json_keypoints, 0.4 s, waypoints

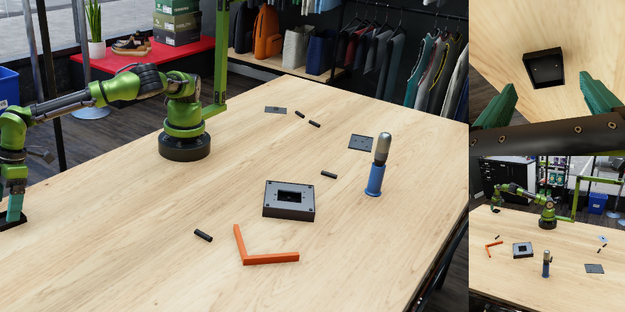R -62 -576 47, -4 -27 -96, 99 -15 0, 94. Camera 931 -1023 732, -51 72 -48, 80 60 5
{"arm": {"points": [-56.6, -543.5, 162.1, -118.2, -567.8, 46.9, -5.4, -584.9, 46.8]}}

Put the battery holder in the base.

{"arm": {"points": [-56.1, -544.6, 151.4, -104.2, -570.9, 36.2, -18.2, -583.9, 36.1]}}
